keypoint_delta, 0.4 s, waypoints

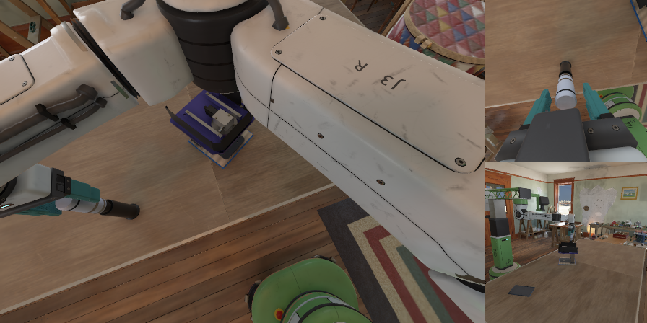R -339 356 55, 0 100 0, 94 0 35, 64. Base. Head -20 68. Camera 558, 0 93 37, 100 0 0

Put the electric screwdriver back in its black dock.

R499444502500500499501499499 B500500500 E499500
